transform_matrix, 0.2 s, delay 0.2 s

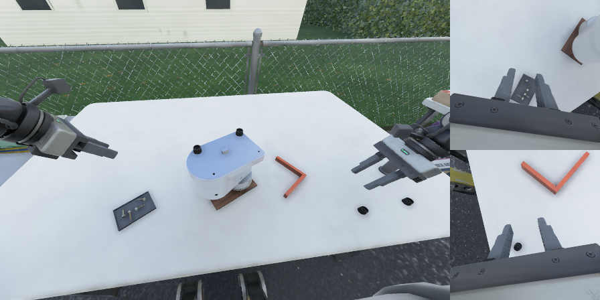R 321 -435 130, 3 50 -87, 100 -5 0, 44. L 421 257 223, 37 -33 -87, -67 -74 -1, 34. Base. Head -7 45. Camera 121 -9 491, 70 -8 -71, -12 -99 0
right matrix: 0.045 0.999 0.031 0.321 0.866 -0.054 0.497 -0.435 0.498 0.004 -0.867 0.130; gripper: 0.044
left matrix: 0.641 -0.670 0.375 0.421 -0.582 -0.742 -0.332 0.257 0.500 -0.005 -0.866 0.223; gripper: 0.034
base: 0.000 0.000 0.000
head: -0.118 0.786

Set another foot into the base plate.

right matrix: -0.124 0.990 -0.068 0.288 0.859 0.141 0.491 -0.497 0.496 0.002 -0.868 0.083
left matrix: 0.641 -0.670 0.375 0.421 -0.581 -0.743 -0.333 0.257 0.502 -0.004 -0.865 0.223
head: -0.116 0.788
